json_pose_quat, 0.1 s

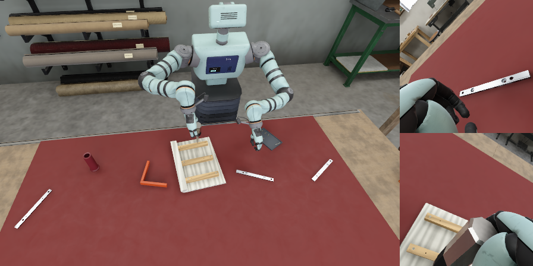R 592 -211 245, -30 25 -92, 92 -17 -35, 25, tips 10 19 104, 17 58 105, 3 54 105. L 610 88 94, 0 0 -100, -97 -23 0, 3, tips 14 -28 90, 15 -51 91, 5 -36 62. Base. Camera 1255 -294 981, -66 10 -75, 13 99 1
{"right": {"position": [0.592, -0.211, 0.245], "rotation": [0.198, -0.765, -0.612, 0.040], "gripper": 0.025, "thumb": [0.010, 0.019, 0.104], "index": [0.017, 0.058, 0.105], "middle": [0.003, 0.054, 0.105]}, "left": {"position": [0.610, 0.088, 0.094], "rotation": [0.002, 0.784, -0.621, -0.001], "gripper": 0.003, "thumb": [0.014, -0.028, 0.090], "index": [0.015, -0.051, 0.091], "middle": [0.005, -0.036, 0.062]}, "base": [0.000, 0.000, 0.000]}

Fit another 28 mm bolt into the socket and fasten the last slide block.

{"right": {"position": [0.576, -0.227, 0.251], "rotation": [0.166, -0.725, -0.669, 0.022], "gripper": 0.009, "thumb": [0.013, 0.038, 0.099], "index": [0.016, 0.041, 0.099], "middle": [0.004, 0.049, 0.104]}, "left": {"position": [0.610, 0.089, 0.094]}}
